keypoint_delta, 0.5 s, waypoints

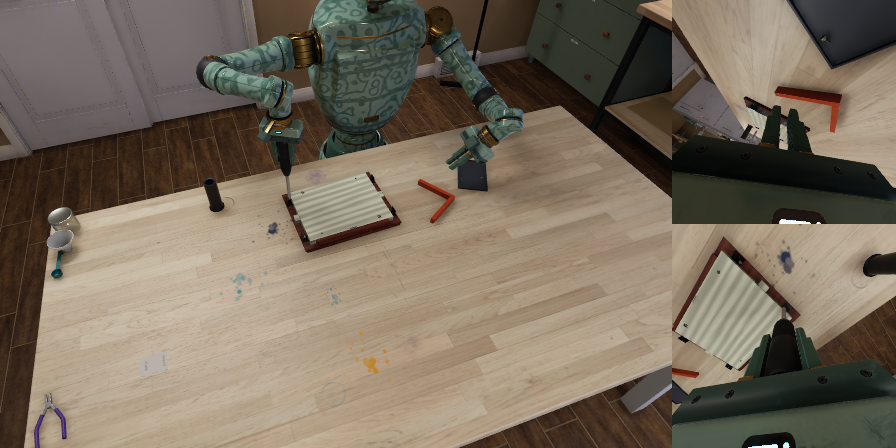R -159 828 1000, 0 100 -1, -98 0 20, 33. L 356 939 1097, -68 73 -3, 34 28 -90, 11. Base. Camera 1030, -1 74 67, 100 1 0

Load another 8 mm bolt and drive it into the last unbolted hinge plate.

R500499501468499505533499492 L509495501514512504546536509 B500500500
